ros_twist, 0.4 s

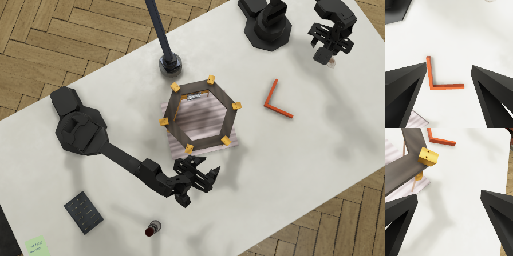R 472 -90 275, 0 77 -64, 81 38 44, 62. L 309 469 269, -1 -1 -100, 87 50 -1, 44. Camera 515 -192 1414, -16 10 -98, 50 87 0

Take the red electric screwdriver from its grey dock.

right_twist: {linear: {x: 0.079, y: -0.180, z: 0.027}, angular: {x: 0.07, y: -1.30, z: 0.36}}
right_gripper: {position: 0.062}
left_twist: {linear: {x: 0.000, y: 0.000, z: 0.001}, angular: {x: 0.00, y: 0.00, z: 0.00}}
left_gripper: {position: 0.044}
